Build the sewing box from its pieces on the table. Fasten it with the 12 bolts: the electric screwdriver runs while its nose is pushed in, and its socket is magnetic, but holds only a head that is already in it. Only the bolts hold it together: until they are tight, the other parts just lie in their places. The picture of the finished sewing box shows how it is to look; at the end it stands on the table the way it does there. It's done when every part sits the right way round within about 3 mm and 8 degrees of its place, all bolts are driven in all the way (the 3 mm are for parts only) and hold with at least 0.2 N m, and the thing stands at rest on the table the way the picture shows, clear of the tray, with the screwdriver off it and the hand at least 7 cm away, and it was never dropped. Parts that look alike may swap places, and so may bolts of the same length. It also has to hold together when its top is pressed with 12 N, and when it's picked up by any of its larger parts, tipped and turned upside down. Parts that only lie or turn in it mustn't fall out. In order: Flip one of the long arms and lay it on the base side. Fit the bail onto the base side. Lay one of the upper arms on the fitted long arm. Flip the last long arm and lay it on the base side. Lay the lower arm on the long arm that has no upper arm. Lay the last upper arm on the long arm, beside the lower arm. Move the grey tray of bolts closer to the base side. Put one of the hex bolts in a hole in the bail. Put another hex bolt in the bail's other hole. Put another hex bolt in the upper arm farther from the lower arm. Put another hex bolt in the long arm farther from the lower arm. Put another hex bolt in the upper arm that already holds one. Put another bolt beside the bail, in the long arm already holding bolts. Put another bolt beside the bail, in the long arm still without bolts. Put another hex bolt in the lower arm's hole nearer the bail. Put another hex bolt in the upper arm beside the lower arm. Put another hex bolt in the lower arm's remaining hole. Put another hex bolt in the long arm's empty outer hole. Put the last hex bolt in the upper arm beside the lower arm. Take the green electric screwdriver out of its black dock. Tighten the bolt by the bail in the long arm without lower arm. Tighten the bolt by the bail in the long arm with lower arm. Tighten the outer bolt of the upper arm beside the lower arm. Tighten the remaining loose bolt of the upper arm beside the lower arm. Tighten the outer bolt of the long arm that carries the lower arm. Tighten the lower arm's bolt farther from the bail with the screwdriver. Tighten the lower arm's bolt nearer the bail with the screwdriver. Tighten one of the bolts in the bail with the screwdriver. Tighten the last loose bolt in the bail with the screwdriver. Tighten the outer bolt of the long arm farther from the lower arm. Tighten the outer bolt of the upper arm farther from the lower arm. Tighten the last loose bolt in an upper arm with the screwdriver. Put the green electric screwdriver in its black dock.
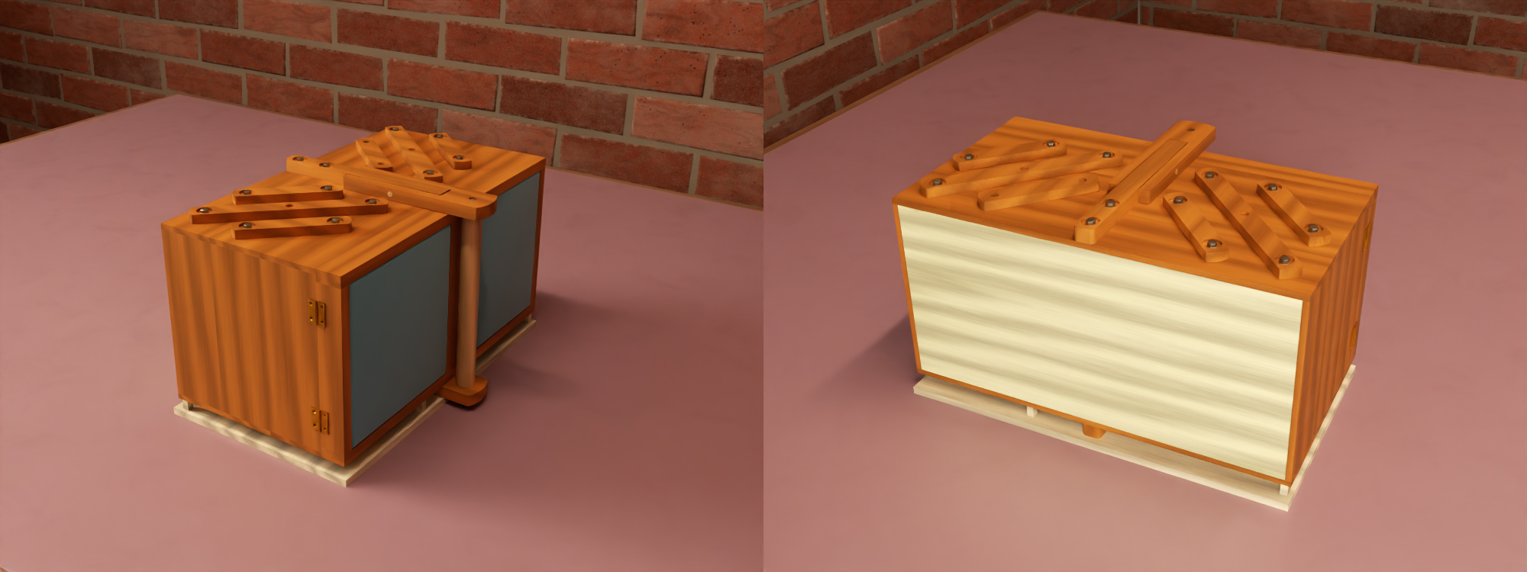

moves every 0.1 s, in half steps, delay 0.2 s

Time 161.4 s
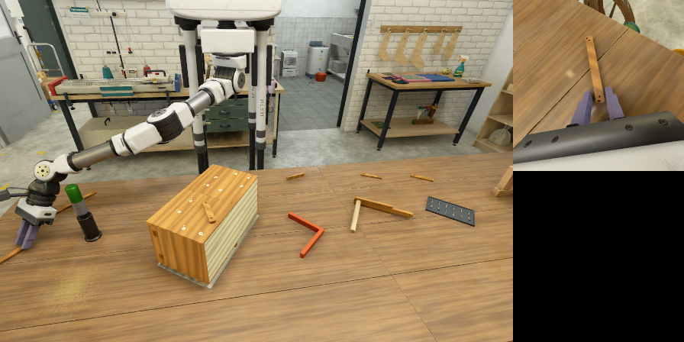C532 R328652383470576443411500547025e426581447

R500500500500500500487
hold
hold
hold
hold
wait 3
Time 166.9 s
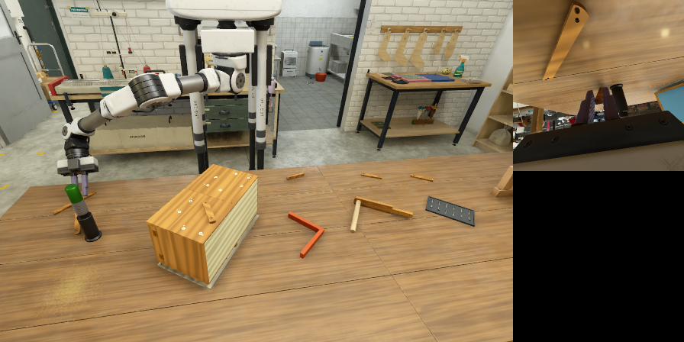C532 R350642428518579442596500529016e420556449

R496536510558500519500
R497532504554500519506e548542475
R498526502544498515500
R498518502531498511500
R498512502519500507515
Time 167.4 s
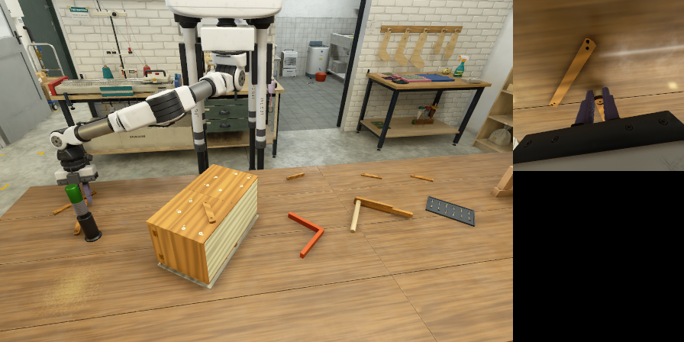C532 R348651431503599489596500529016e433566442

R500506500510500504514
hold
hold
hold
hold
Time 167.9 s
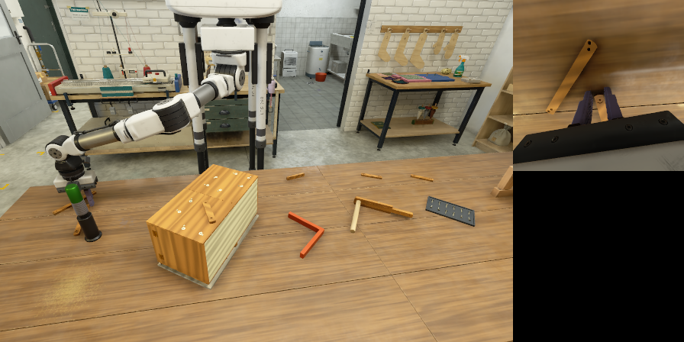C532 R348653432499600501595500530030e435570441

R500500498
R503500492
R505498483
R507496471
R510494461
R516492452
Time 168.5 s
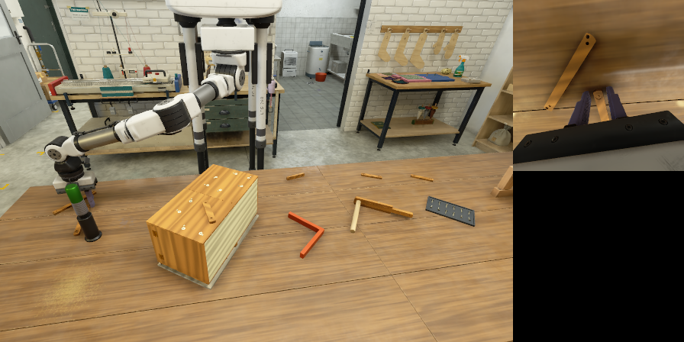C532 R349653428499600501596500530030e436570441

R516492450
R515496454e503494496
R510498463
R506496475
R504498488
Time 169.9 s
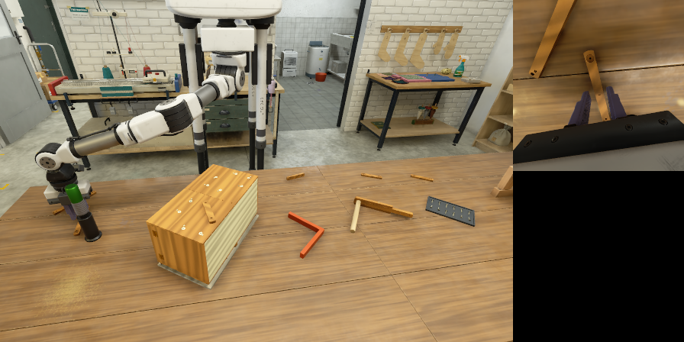C532 R353651414499600501595500530030e437570440

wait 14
R500500500500500500495
R502504500
R502506498
R503508496500500500505
R501508496
R500508498
R500506500
hold
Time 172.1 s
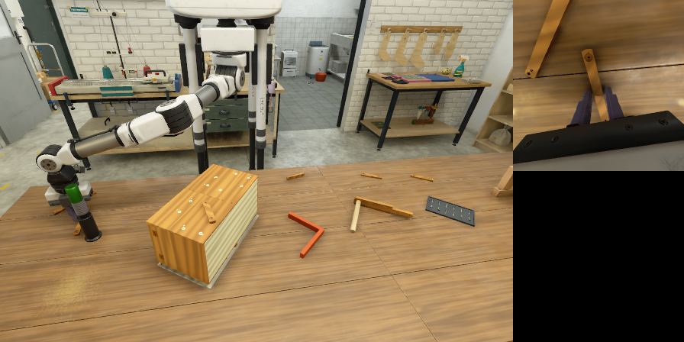C532 R354653414499600501595500530025e437571440

hold
R500500500500500500485
hold
hold
hold
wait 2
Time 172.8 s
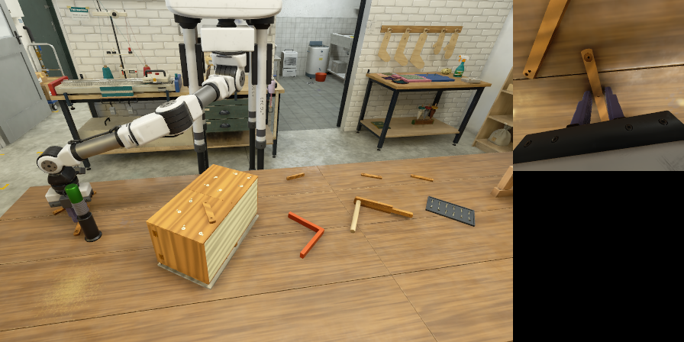C532 R354653414499600501595500530016e437571440

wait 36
R500496498
R500488498
R497472504
R490452511
R486432514e496460497
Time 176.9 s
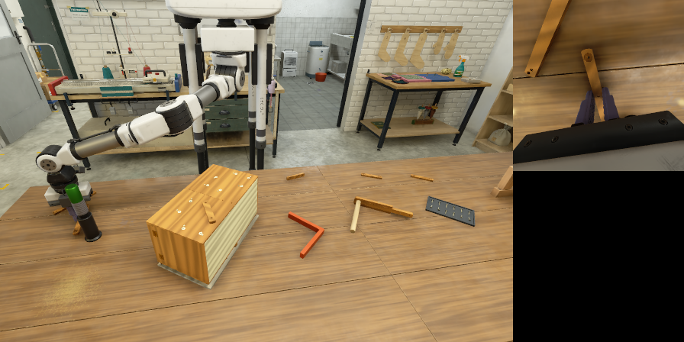C532 R354650414499600501595501530015e438570440

R485416518
R487404520
R489398517e500446500
R496398512
R505398507
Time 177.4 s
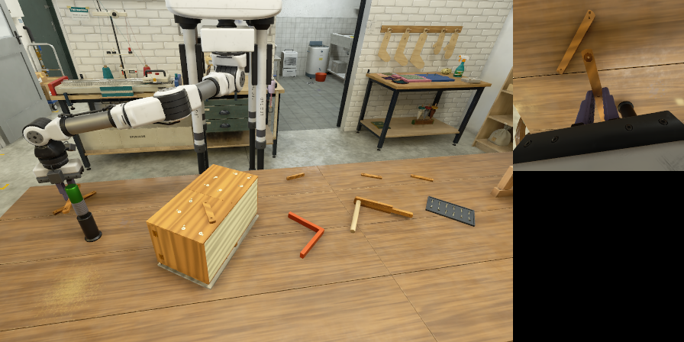C532 R350628418499600501595501530015e438557439

R516400499e518446499
R528400492
R540408488500498498500
R551418482500496498500
R556432477500484500500e552458492
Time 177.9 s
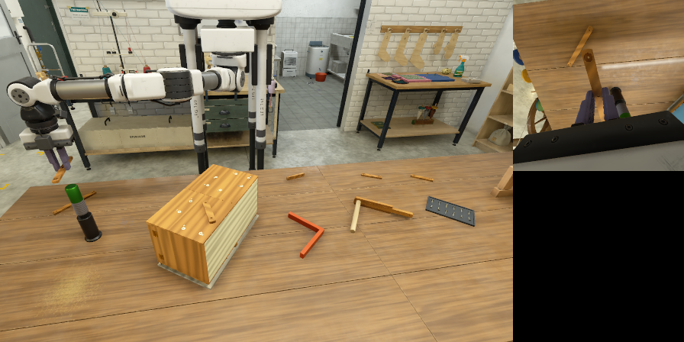C532 R356601418499600501595500530015e444544438

R559448471500464500500
R559462471500442500500
R555474474502422500500e547476497
R553482474502408500500
R551486474500402498500e540476502
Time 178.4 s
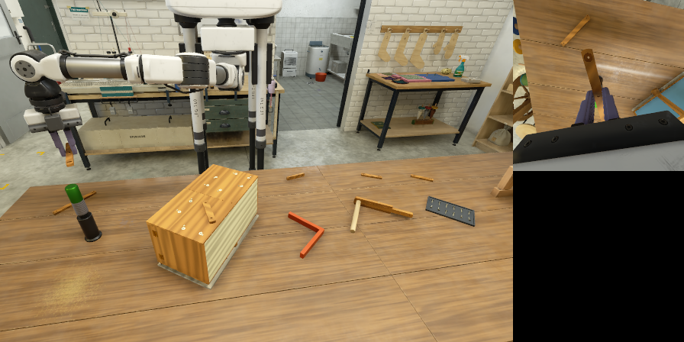C532 R371588411499600501575501566015e458535437

R549492473500400498500
R548494475500400500500e538478504
R550498476500400500500
R550496476500400500500e540496500
R550498476500400500500
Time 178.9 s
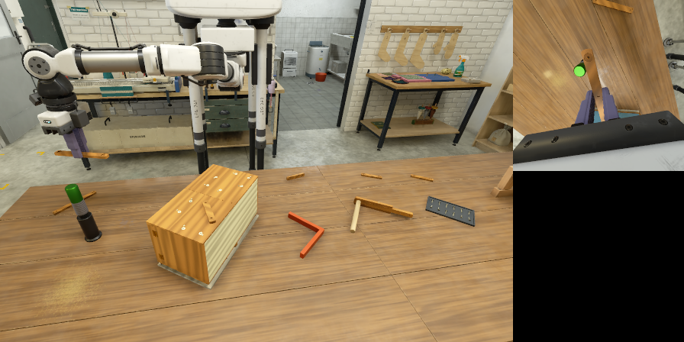C532 R385585404499600500493500600015e469530437

R550500476500400500500
R548500477502400500500
R546502477502400500500e533508499
R548504475500400498500
R553508474500400498500
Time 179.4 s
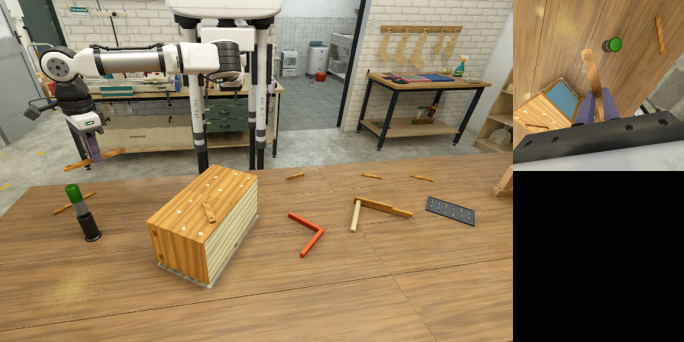C532 R398585397499600500416499554015e479530437

R561510473500404500500
R571512471500412500500e554508505
R580514466500430500500
R585518463500452500500
R589524463500472500500
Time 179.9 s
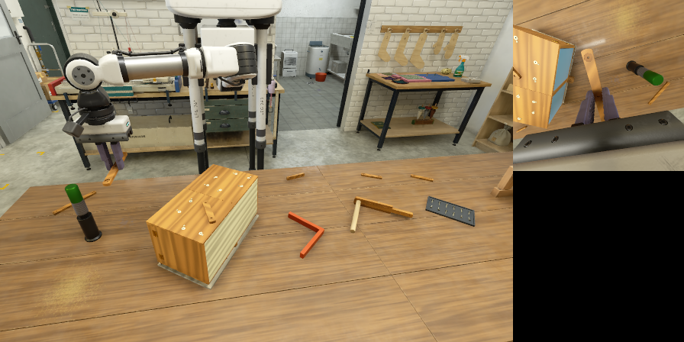C532 R415588389500600500403500474015e491531438

R593528464
R595532464
R594534466e552516516
R594538470
R591540474
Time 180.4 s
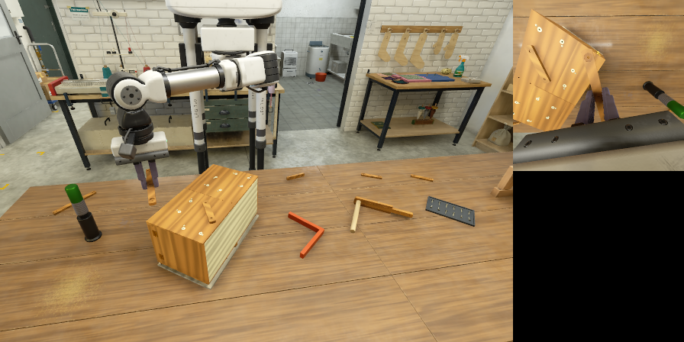C532 R440596380500600500407500463015e506536442

R586540481e546518517
R579540488
R564532492498498500500
R545524497
R524514500
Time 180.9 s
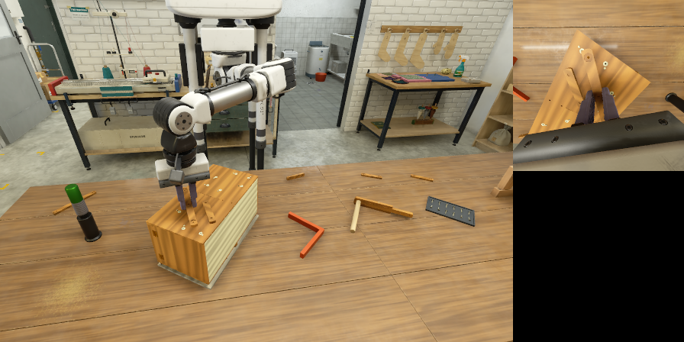C532 R462606375500600500407500462015e518542446

R510506500
hold
hold
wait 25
R496500499
R492500499
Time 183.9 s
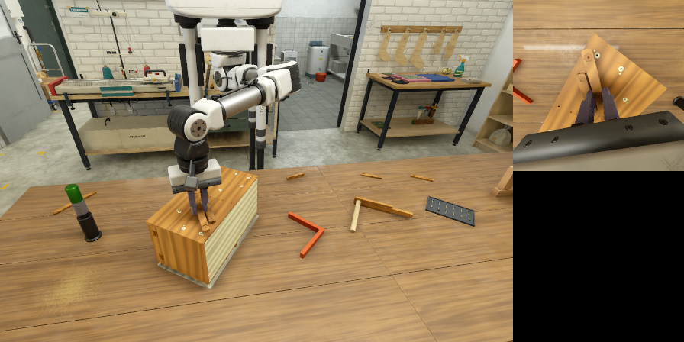C532 R465608375500600499408500462015e520543447

R488502496500500498500
R486502496
R488502496498500500500
R494502497
hold
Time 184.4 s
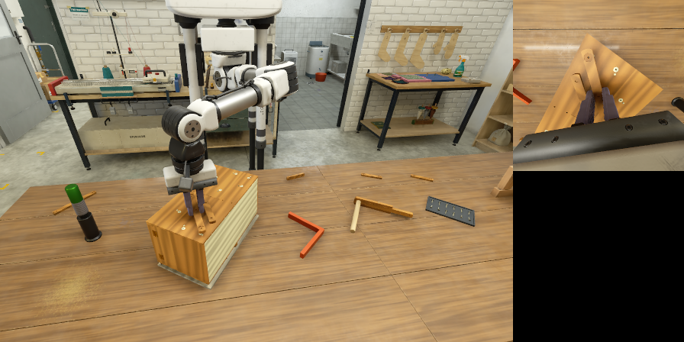C532 R462608374501600499408500462015e518543446

hold
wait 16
R500504500
R500506500500498498500
R500508500
R500506500500500500500e498496500
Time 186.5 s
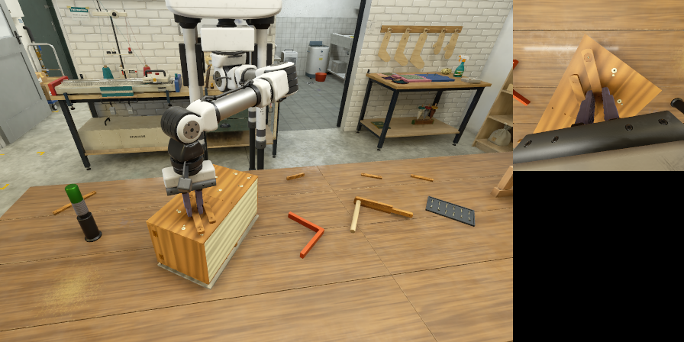C532 R462609374501600499408500461015e517543446

R500506500
R500506500
R498506500
R498504500500500500515
R500502500500500500507
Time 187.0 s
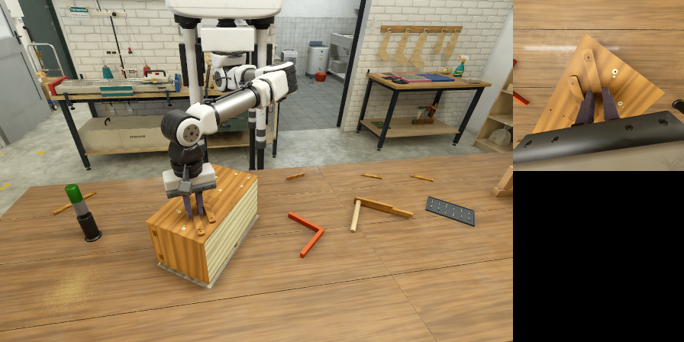C532 R462611374501600499408501461015e517543445

hold
hold
hold
hold
hold
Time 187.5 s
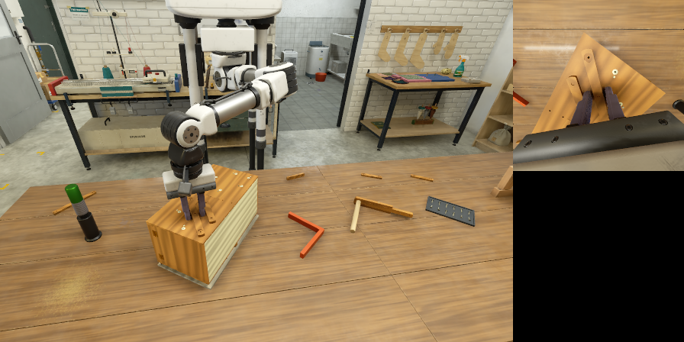C532 R462611374501600499408501461022e517544445

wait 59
R500498500
R500490500
R502480502
R517476509
R536476516
R557474525498502500500e547478536
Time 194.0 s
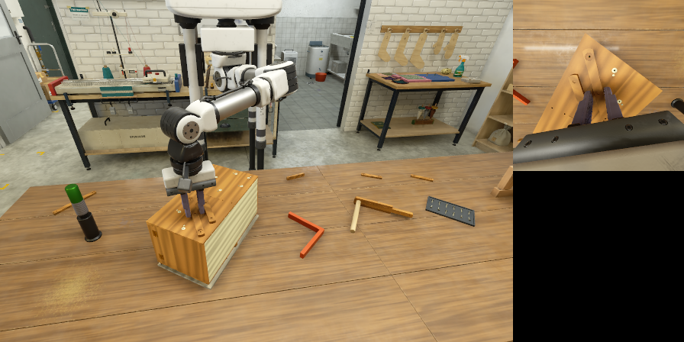C532 R463608375501600499408501461022e518542446

R570472531496504501500
R583474537493508503500
R591482541491512505514e577488575
R593490541489514506500
R593496541487516506500
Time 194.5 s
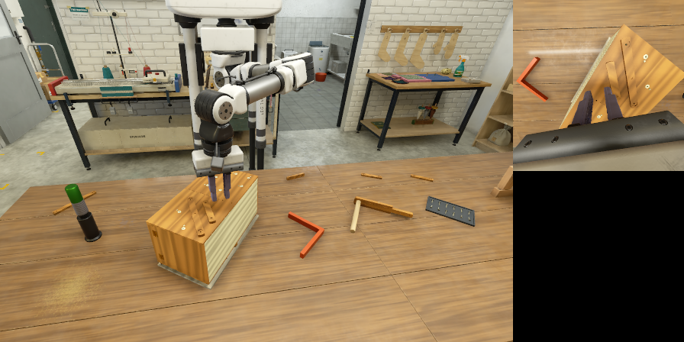C532 R483601384499600493406497467022e535538461

R593500541485518506500e570510594
R594502543485518504500
R597502542485518504500
R597506540485518504500e549526601
R597510540483518503500
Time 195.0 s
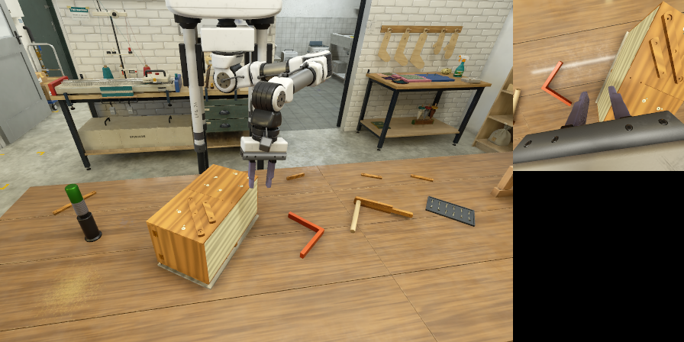C532 R508601395492598480402489483036e554541487

R596514544483518503500
R596516544483516503500e527540599
R595516541484516501500
R591520541482516501500
R589524540482518501500e507550584
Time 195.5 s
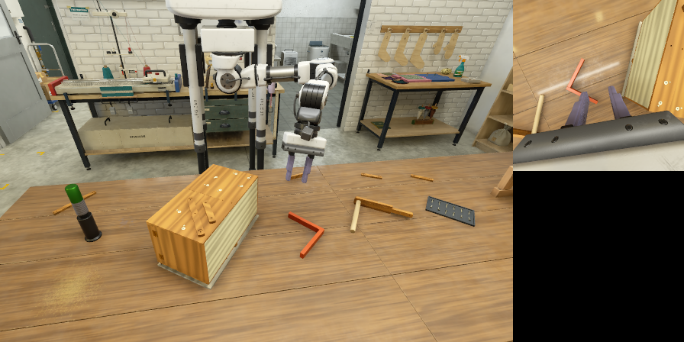C532 R534604406485593467401485502036e562551513

R590528543482516499500
R592528543482516499500
R592532545482516499500e492556565
R590534543482516499500
R586538542480516497500
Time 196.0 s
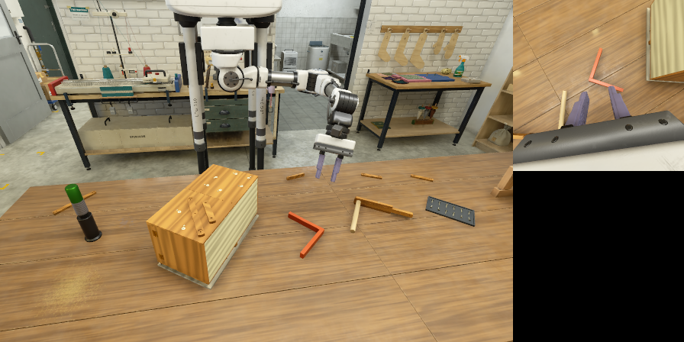C532 R558612417478586454403486520036e562566534

R583540541480514497500e484556540
R579550539480514497500
R577556537480514497500
R574562532482514497500e483556505
R571566527482512497500
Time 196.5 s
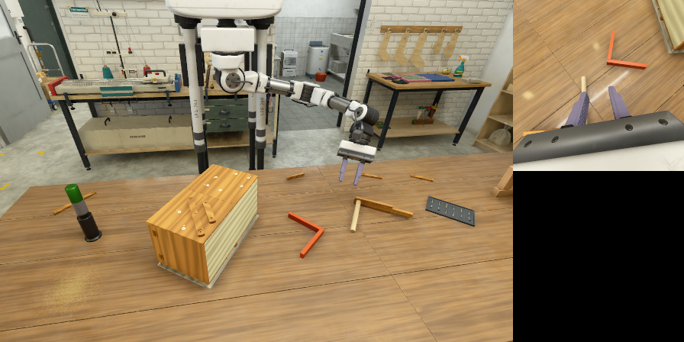C532 R581624428473577442407493535036e557583543

R559568524486510496500
R547566522490506496500e490534486
R532550515
R517534509498502500500
R508516503
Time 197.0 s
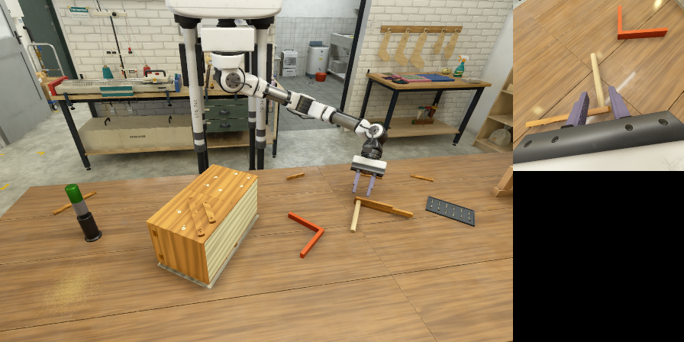C532 R595640434470570436409499542036e554593541

hold
hold
hold
hold
hold
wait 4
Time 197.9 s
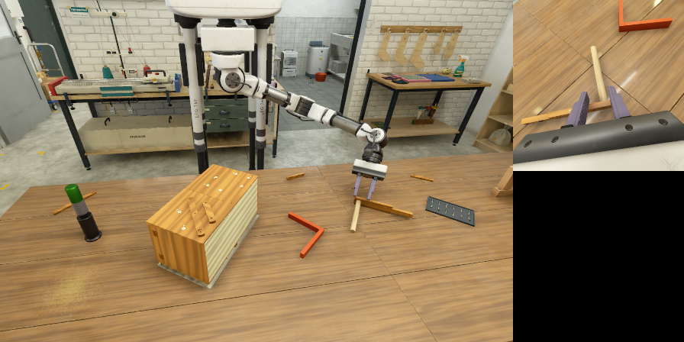C532 R596642435469570436410500543036e554594540

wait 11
R500502498500500500489
R499506496
R495514493498498500500
R489522490
R488526486
R489526482
R490524484500498498500
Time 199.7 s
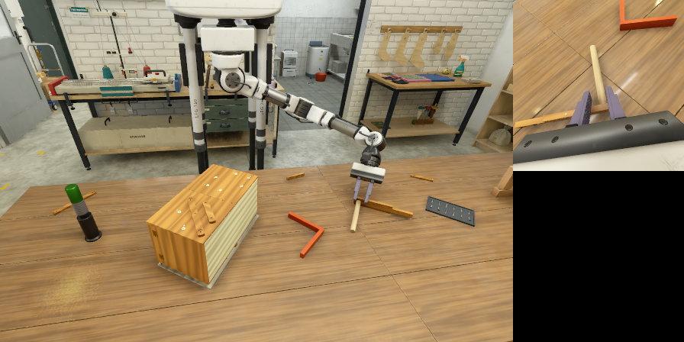C532 R594646432470570435409500542025e553597539

R492514489
R495506493500500500500
R499504496e505494497
hold
hold
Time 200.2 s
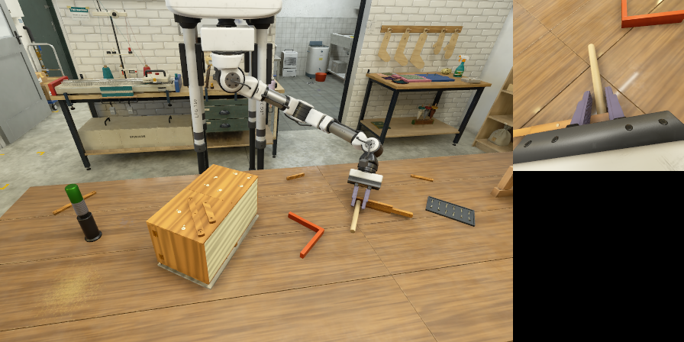C532 R592650430470570435409500542025e553598537

R500498500500500500475
hold
hold
hold
hold
hold
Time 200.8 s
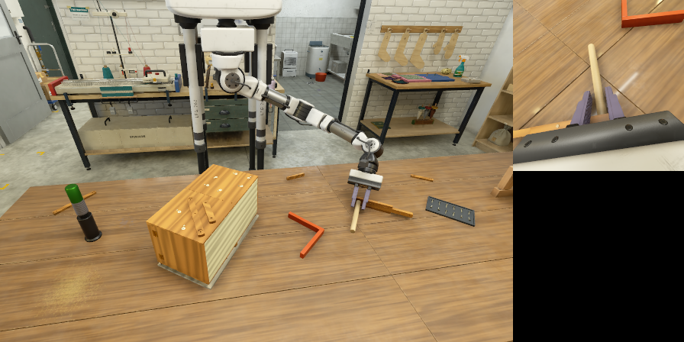C532 R592650430470570435409500542016e553598537

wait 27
R500494502
R500486502
R493474503
R479466503
R464456509
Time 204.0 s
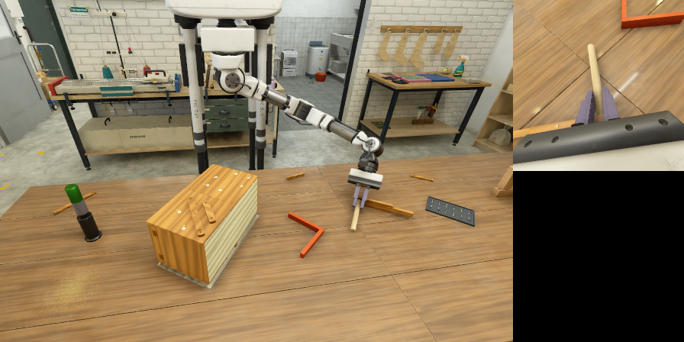C532 R592648430470570435409500542015e553597539

R451446515e495484546
R441442515502500500500
R433446514504500499500
R429450513511500498500e502464539
R429450513517502493500
